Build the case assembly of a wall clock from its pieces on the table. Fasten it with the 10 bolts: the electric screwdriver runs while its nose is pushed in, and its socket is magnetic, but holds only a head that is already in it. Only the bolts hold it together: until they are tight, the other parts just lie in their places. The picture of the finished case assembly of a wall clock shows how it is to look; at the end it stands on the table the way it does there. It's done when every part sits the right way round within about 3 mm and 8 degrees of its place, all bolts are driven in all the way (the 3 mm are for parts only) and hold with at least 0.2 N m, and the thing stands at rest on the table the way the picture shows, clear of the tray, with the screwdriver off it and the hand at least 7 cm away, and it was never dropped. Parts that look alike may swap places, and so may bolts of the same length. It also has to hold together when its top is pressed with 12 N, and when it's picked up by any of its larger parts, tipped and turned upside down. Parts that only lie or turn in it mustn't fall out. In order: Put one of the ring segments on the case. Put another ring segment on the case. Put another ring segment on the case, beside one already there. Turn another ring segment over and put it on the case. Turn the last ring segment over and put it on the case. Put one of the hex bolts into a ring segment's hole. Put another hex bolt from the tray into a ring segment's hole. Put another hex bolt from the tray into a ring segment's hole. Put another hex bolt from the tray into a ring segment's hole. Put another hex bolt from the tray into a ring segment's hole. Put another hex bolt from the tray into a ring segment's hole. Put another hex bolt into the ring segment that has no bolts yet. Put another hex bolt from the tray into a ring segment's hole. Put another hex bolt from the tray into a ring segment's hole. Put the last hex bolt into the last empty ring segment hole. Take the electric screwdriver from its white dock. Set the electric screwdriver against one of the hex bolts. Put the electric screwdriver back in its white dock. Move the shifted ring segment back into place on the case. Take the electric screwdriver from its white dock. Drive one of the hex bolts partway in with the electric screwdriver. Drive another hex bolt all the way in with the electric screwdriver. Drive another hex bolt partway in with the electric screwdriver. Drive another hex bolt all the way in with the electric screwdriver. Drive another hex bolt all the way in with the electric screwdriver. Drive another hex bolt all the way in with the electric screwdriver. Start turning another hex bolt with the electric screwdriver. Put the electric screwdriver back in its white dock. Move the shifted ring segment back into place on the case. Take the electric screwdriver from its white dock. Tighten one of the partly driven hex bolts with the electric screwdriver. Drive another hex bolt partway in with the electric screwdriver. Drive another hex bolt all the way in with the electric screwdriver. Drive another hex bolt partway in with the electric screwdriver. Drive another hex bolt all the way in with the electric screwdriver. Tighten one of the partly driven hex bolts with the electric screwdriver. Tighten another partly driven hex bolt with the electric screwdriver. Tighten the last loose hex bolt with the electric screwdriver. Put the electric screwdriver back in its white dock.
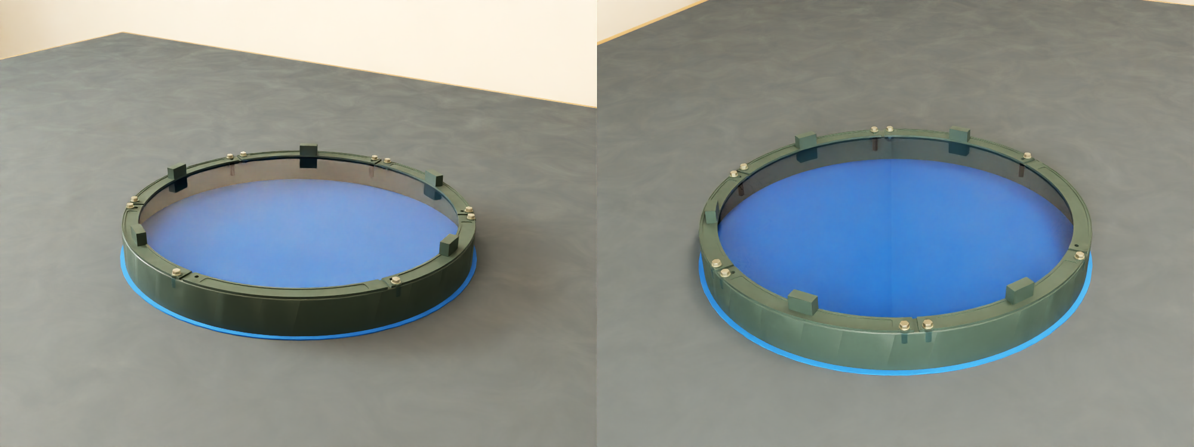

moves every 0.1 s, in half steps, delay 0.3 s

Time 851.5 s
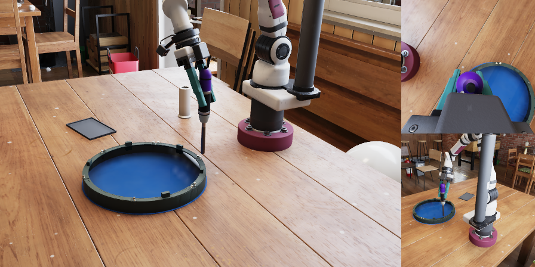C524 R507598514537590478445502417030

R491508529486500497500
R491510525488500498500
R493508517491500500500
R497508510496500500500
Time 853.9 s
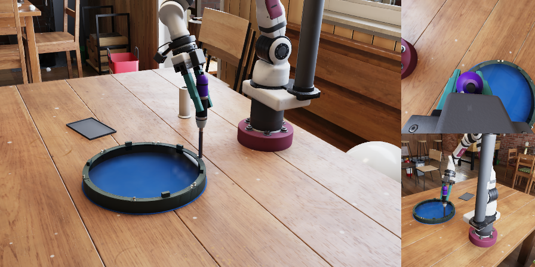C524 R505603517537590476445500416030

R501504498500500500500
hold
hold
hold
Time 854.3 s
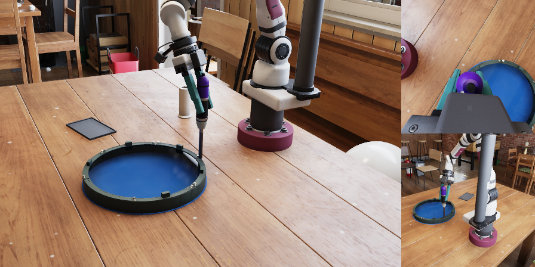C524 R505603516536591479445502417030

hold
hold
hold
hold
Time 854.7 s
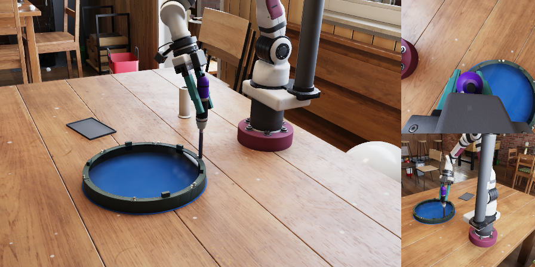C524 R505603515536591479445503417030

hold
R501506498
R500506500
hold
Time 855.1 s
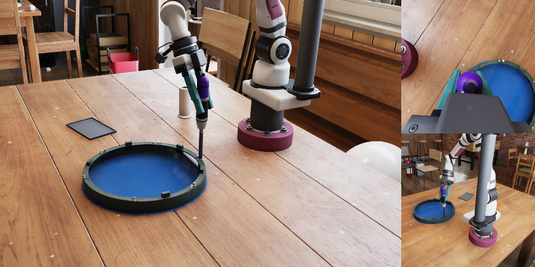C524 R505603515536591479445503417030

hold
hold
R502506501
hold
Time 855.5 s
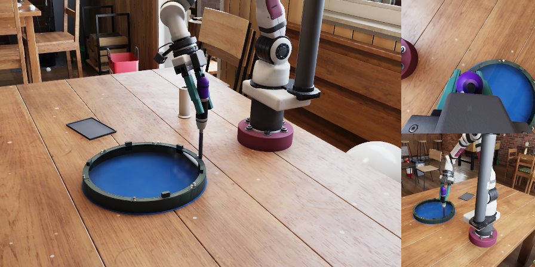C524 R505604515537591479445503417030

hold
hold
hold
hold
